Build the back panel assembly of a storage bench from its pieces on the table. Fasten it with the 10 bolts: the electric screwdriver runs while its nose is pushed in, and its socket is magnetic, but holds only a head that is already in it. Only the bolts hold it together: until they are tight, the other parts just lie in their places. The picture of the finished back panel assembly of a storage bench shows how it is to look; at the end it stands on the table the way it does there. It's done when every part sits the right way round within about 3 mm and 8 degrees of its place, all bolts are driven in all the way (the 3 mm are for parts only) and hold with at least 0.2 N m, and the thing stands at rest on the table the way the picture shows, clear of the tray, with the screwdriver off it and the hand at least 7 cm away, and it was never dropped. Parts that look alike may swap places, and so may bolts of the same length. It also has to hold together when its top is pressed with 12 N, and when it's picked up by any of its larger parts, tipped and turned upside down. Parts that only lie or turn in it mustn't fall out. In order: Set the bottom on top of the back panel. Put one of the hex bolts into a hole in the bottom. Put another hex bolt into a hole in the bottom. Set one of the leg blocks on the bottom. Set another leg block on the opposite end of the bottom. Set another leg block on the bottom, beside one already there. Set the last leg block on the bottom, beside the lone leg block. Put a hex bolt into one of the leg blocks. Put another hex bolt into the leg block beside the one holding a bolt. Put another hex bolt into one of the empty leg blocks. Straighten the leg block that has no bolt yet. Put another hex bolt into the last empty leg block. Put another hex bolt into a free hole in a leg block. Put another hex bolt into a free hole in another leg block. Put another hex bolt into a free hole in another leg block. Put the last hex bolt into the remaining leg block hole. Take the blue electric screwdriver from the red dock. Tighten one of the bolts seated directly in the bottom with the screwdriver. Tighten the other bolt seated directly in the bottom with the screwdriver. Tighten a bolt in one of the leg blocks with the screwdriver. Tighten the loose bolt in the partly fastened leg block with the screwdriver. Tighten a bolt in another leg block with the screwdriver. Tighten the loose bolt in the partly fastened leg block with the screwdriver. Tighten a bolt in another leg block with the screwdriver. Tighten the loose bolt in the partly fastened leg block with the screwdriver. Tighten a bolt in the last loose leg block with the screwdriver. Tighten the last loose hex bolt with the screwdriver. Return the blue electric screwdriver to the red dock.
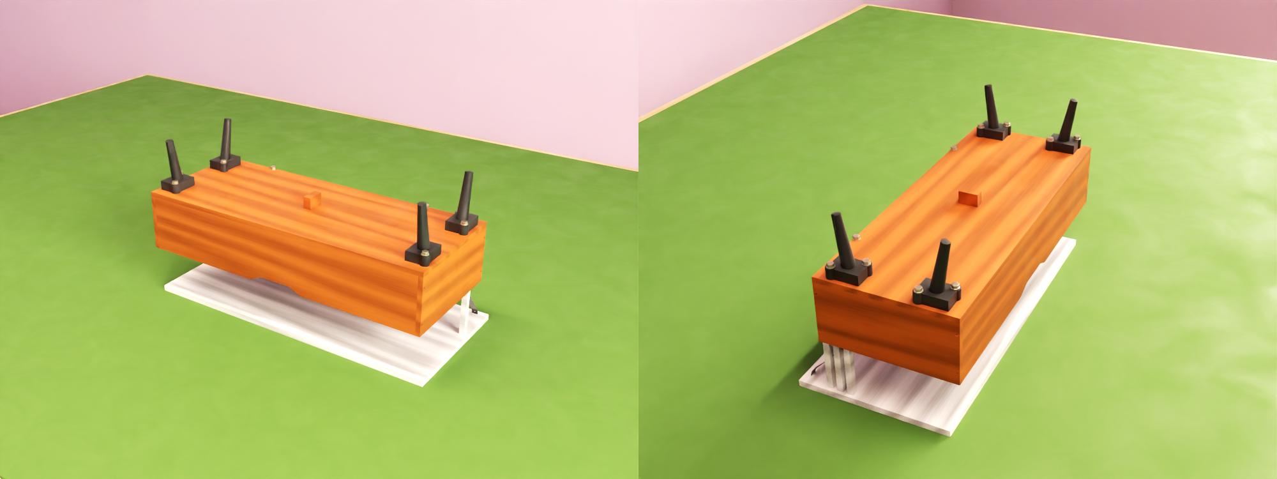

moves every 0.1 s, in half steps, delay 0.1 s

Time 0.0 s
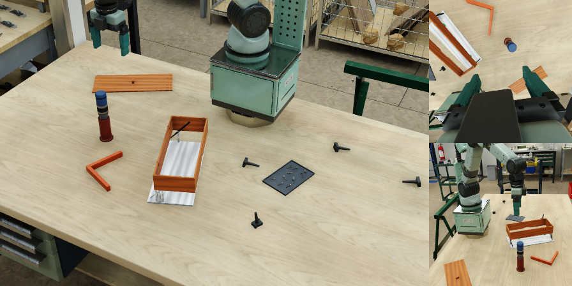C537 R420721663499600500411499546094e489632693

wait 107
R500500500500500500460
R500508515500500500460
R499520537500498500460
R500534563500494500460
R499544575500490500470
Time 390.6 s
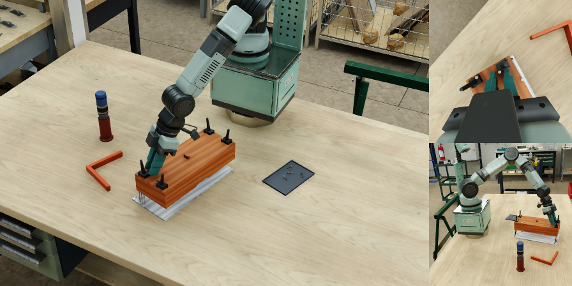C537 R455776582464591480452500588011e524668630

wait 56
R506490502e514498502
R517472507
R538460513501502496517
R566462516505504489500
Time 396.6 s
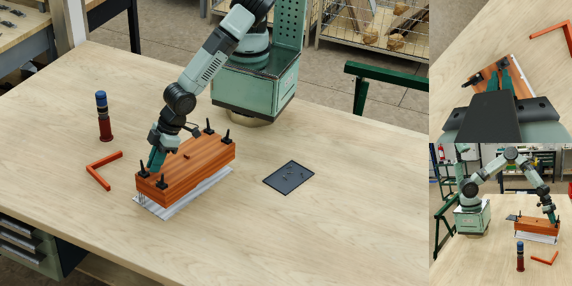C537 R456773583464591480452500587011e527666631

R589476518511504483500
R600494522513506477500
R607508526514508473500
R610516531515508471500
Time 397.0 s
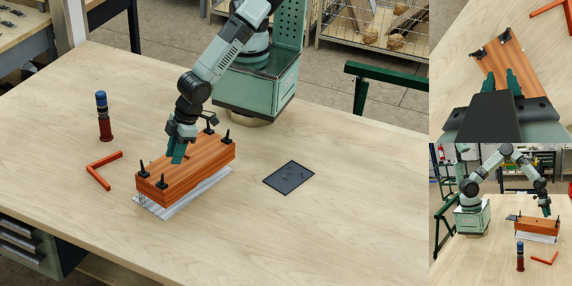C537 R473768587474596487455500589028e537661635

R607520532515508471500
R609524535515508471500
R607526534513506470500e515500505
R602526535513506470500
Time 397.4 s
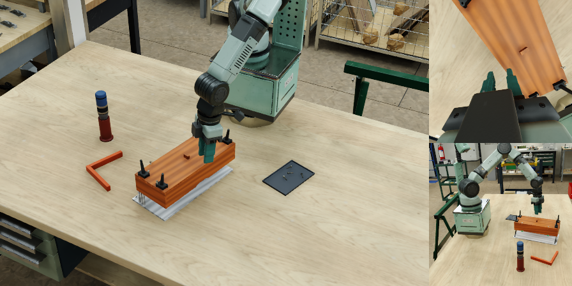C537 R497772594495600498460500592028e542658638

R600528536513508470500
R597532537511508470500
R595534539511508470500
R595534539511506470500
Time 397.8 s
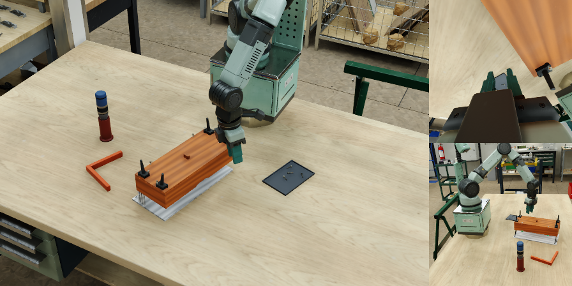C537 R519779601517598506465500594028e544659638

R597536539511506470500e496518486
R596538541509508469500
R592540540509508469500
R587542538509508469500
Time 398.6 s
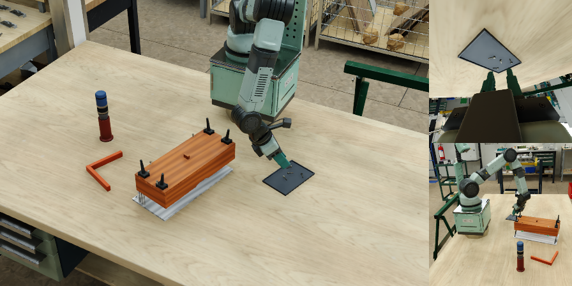C537 R557795617556581516474499597028e540670630

R522516511503502490500
hold
R502502501
hold
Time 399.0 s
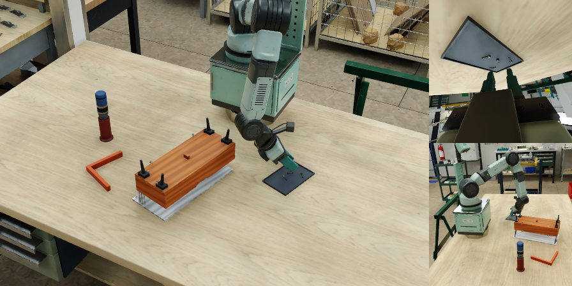C537 R563799619562576516476499597028e539675627

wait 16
R500500500500500500483
R500508500
R498518499
R498522499
R501520498
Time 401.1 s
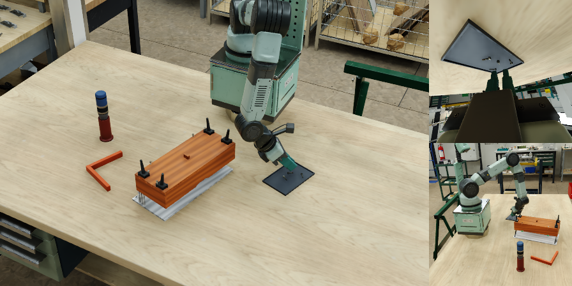C537 R562800619562577516476499597011e538676626

R501516498
R500512500
R499508502
R500506500
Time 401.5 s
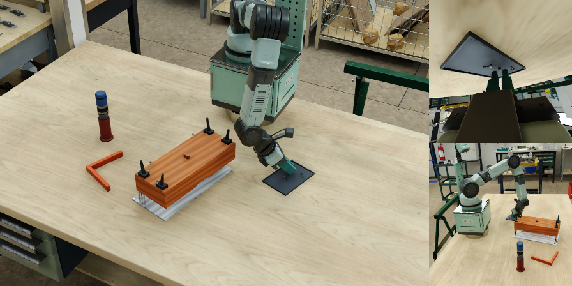C537 R562804619562577516476499597011e538680625

R500506500
R500506500
R500504500
R500502500
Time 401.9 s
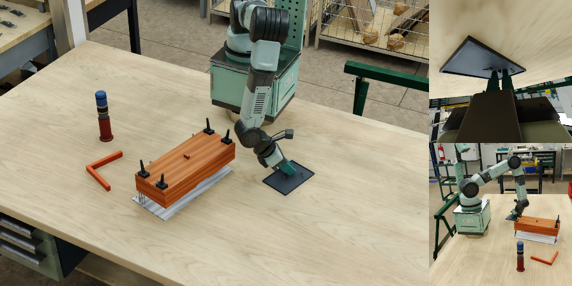C537 R562805619562577516476499597011e538681624

R500502500500500500489
hold
hold
hold
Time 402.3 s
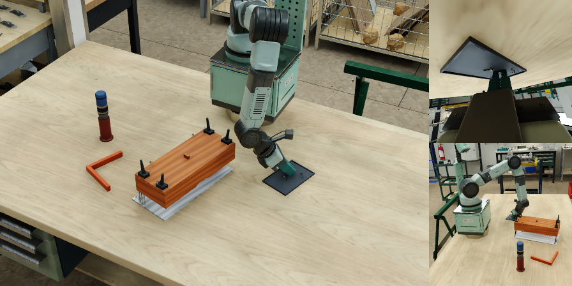C537 R562805619563576516476500597006e537681624

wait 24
R499500502
R498484501499502504500
R494464498498502508500
R487458494495504517500e529444529
R479462492494506527500
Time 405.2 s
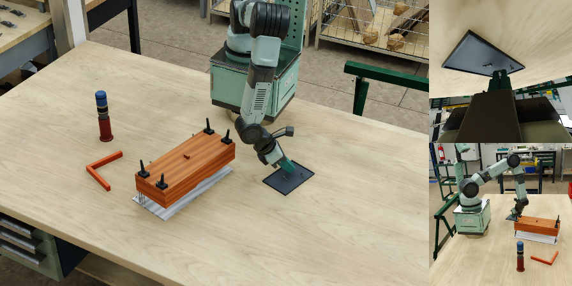C537 R562802619561578514477500597006e538677626

R472466490494506534500
R466470490494506536500
R463472491494506536500
R461474492493506538500
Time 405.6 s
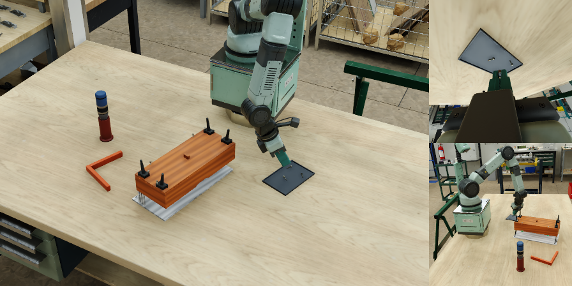C537 R556794617542590508481500598006e547664634

R461474492494508536500
R458476494494508536500
R457476496494506536500
R457476498495506536500
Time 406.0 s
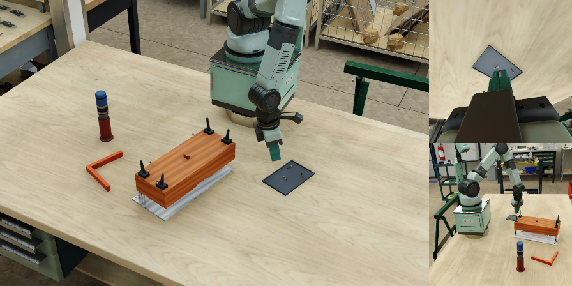C537 R547789615517599502487500599006e557657643

R456478499495506536500
R456478499495506536500
R455476503495506536500
R456476508497508537500
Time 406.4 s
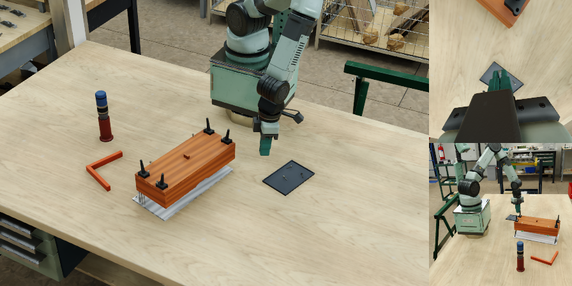C537 R538783615491600498491501600006e570657651

R455476510497508537500
R455476512499506537500
R454478513499506537500
R458480515497506537500
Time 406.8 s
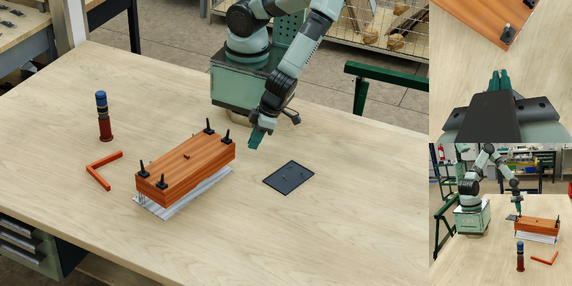C537 R528778617465593497496501600006e587664660

R457480517497506537500
R459482517500506535500
R464486514502506530500
R474492511499504523500
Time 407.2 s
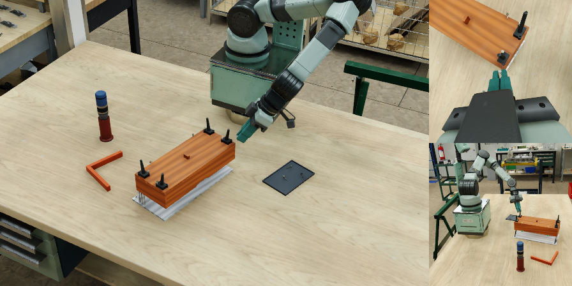C537 R519774620441581499500502600006e602679667

R486498506500502513500
R495500503501500504500
hold
hold
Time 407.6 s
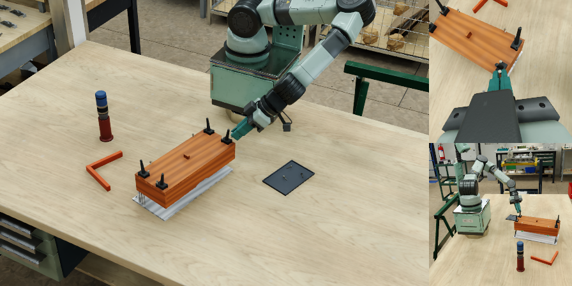C537 R515773622433574500502501600006e606687669

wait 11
R500502500
R498508501
R496510501
R498508501
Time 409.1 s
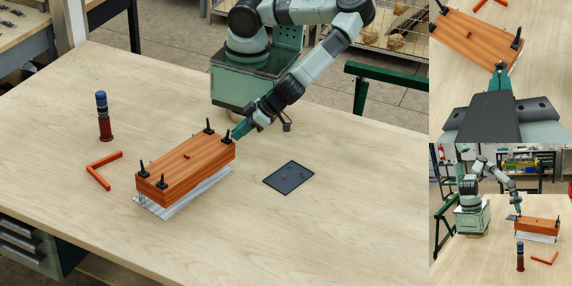C537 R515773622433574500502501600006e606687669

R500506500
R500504500
hold
R500502500
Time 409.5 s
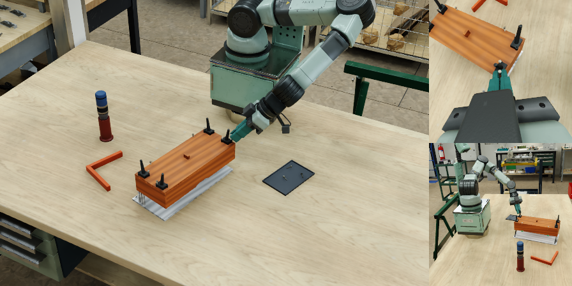C537 R515775622433574500502501600006e606688668

hold
R500504500
hold
hold
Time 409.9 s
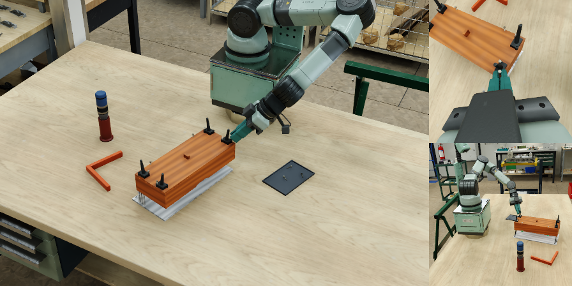C537 R515775622433574500502501600006e606688668

hold
hold
hold
hold
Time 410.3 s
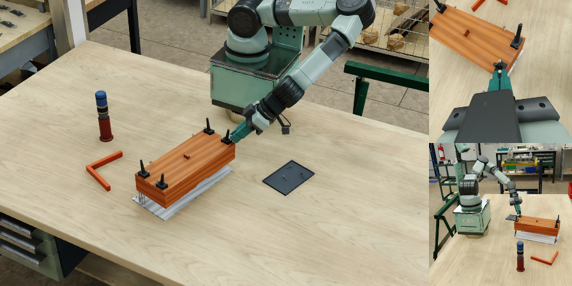C537 R515776622433574500502501600006e606688668

hold
hold
R500504500
R502508501
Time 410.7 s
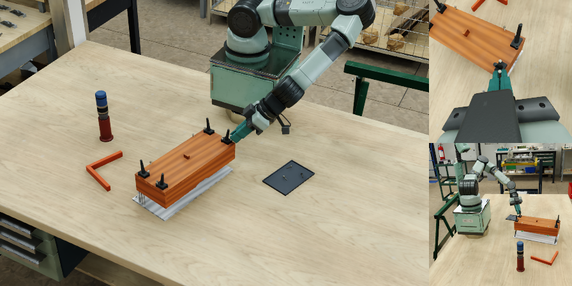C537 R515776622433574500502501600006e606688668

R502508501
R500506500
hold
hold
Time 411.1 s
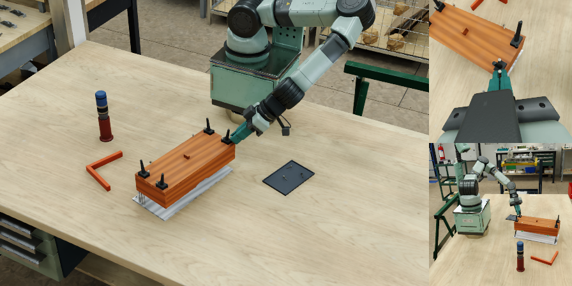C537 R515777622433574500502502600006e606689668

hold
hold
hold
hold
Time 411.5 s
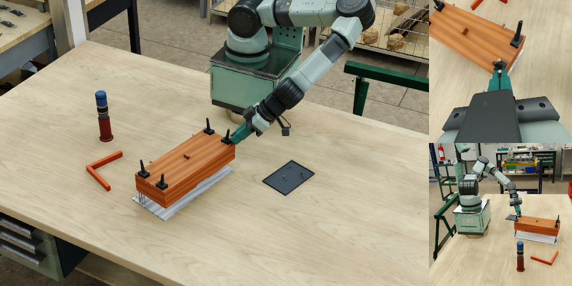C537 R515777622433574500502501600006e606689667

hold
hold
R500500500500500500514
R500500500500500500505
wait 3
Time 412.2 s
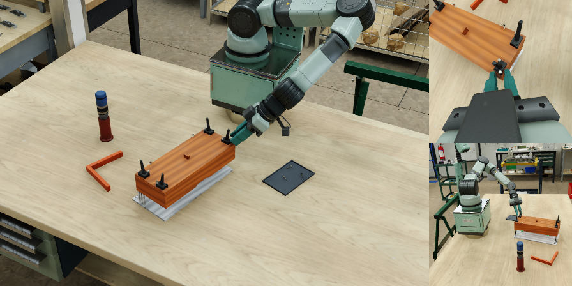C537 R515777622433574500502501600012e606689667

hold
hold
hold
hold
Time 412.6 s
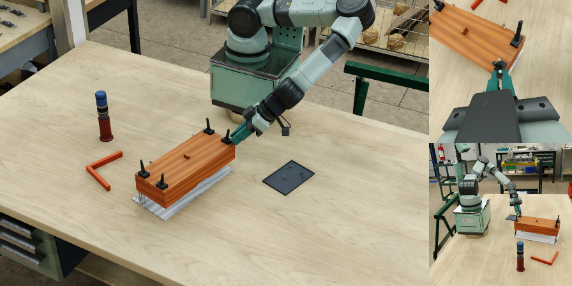C537 R515777622433574500502501600011e606689667

hold
hold
hold
hold
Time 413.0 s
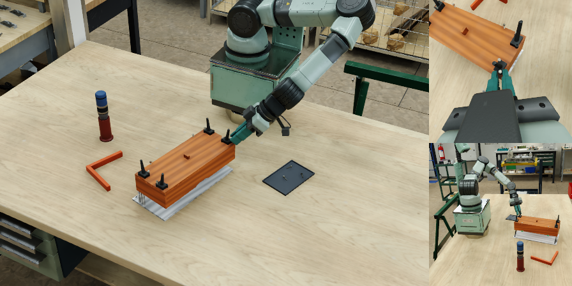C537 R515777622433574500502501600011e606689667

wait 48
R502498501
R515484500501500498500e506492516
R530468498500500494517
R537472494499498481500
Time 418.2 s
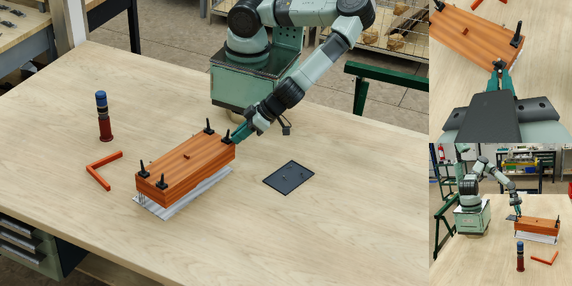C537 R516776622433574500502501600011e606689669

R536486492499496468500
R533498489501492463500
R530504490503490463500
R530508490503488463500
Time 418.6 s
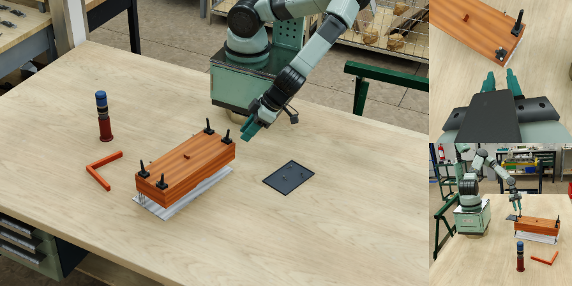C537 R524772621449586498499502600028e598672668

R530510490503486463500
R529510492503486463500
R531510495504484466500e410448467
R530510497505482468500
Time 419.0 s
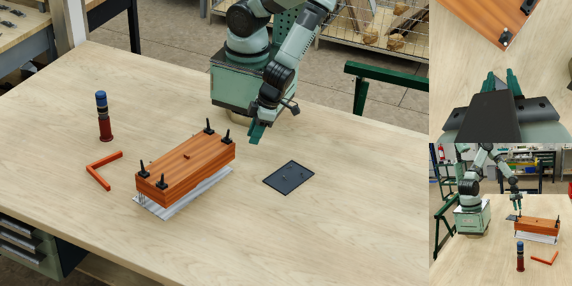C537 R530774619474597496489501599028e579655661

R530510497505480468500
R529508494508478467500
R528508496509476469500
R525510499509476471500e455504470
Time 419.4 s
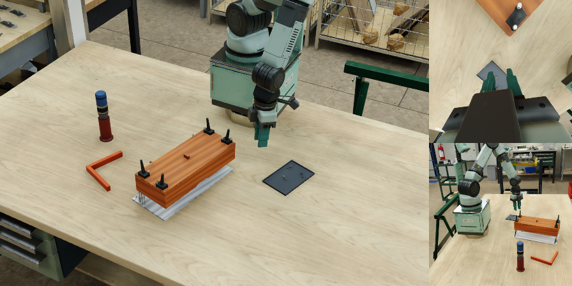C537 R537776618498600498475501597028e562648655

R525510501510474474500
R525510501511472476500
R522510502513472477500
R522510504513470479500
